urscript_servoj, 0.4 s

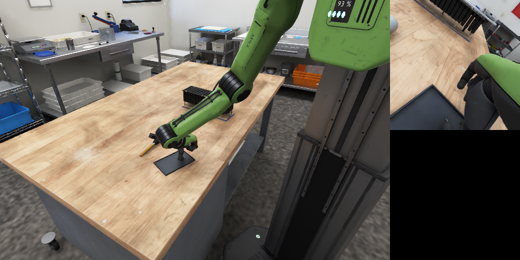R joints -3 24 64 -103 148, 202 -438 15, -16 -8 -98, -90 -41 18, 40, tips 15 9 115, 15 84 116, 6 43 74, -10 40 66. Torso joints 868. Base. Camera 570 203 606, -45 -71 -54, -84 54 0
servoj([-0.0490, 0.4105, 1.1160, -1.8008, 2.5786])
rq_move(150)
set_thumb([0.015, 0.009, 0.115])
set_index([0.015, 0.084, 0.116])
set_middle([0.006, 0.043, 0.074])
set_ring([-0.010, 0.040, 0.066])
set_torso([0.868])
set_base([0.000, 0.000, 0.0000])

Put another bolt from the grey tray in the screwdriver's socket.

servoj([-0.0790, 0.4064, 1.1517, -1.8118, 2.5889])
rq_move(148)
set_thumb([0.014, 0.008, 0.116])
set_ring([-0.010, 0.039, 0.066])
set_base([0.000, 0.000, 0.0001])
